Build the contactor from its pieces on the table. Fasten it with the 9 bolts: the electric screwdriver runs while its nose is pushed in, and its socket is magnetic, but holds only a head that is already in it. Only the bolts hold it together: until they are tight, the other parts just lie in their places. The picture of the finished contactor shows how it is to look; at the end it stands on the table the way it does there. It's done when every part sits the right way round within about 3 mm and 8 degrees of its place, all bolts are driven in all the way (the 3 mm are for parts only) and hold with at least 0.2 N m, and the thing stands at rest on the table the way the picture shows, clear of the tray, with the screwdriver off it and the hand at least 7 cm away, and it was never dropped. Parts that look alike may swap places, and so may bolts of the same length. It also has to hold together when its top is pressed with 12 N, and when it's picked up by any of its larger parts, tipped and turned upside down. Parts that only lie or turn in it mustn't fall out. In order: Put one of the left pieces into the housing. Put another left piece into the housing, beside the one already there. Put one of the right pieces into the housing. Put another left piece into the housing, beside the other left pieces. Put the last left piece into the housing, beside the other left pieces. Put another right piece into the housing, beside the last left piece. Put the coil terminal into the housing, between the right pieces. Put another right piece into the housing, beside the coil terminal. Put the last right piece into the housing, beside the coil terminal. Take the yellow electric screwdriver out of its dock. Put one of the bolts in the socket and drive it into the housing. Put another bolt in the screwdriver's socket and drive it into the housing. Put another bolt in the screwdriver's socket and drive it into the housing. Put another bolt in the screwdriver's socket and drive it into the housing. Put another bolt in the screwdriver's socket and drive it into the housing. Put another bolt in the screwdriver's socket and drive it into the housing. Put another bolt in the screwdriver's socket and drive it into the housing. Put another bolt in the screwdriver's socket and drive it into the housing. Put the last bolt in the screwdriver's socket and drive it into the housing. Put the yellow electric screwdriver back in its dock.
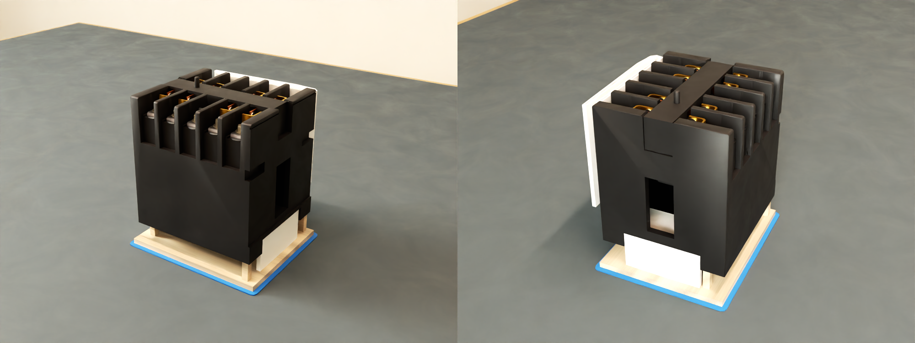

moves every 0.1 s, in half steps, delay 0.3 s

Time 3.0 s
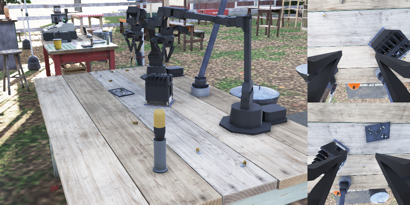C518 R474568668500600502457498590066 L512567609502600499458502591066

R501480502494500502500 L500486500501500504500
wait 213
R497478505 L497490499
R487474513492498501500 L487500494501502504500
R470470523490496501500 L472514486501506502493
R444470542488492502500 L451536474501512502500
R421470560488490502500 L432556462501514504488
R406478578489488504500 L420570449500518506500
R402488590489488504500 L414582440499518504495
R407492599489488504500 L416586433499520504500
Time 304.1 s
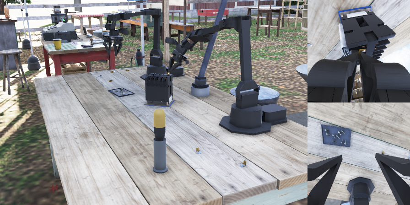C518 R436579721496600494433502574066 L515588653439579494473472408001

hold
hold
hold
hold
hold
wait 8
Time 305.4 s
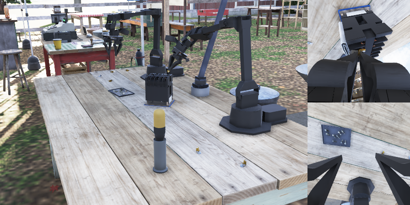C518 R436579721496600494433502574066 L515587653439579494473472408001

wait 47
L497464503
L496456501
L493450498509496501500
L483442487518486496500
L468446468530468488500
L449466443542446475500
L433484427554426465500
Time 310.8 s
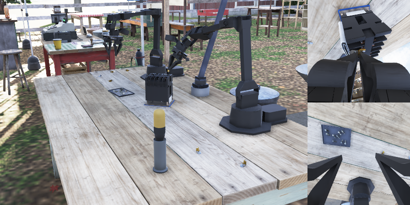C518 R436579721496600494433502574066 L515586653440580494474473408001

L426490417564414457500
L422492419569408455500
L420500426569406455500
L420514432567408454500
L421536440561414454500
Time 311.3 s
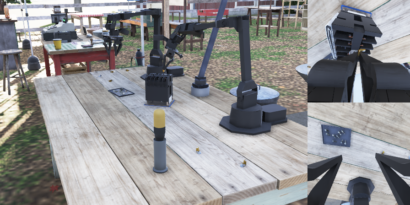C518 R436579721496600494433502574066 L506585641461592497511501401001

L421560442554420452500
L423578441549424452500
L425588439545426451500
L425590434545428453500
L426586432544428456500
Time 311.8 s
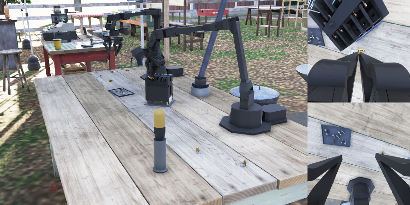C518 R436579721496600494433502574066 L492595627489597520569522431001

L428580429545428457500
L433568432540434463500
L445550443533446472500
L457528460525462481500
L470506480516478492500
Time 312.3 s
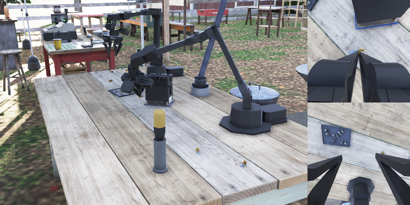C518 R436579721496600494433502574066 L480616613506589545597505477001

L480492496
hold
hold
hold
hold
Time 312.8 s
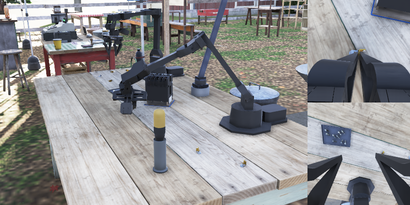C518 R436579721496600494433502574066 L475624606506582557600494498001

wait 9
L488482502501498504500
hold
hold
L488480502
hold
hold
hold
L490482501
L493490504502500506500
L496498506501502504500
L496504508
L498508507501502504514
L496504508501502504505
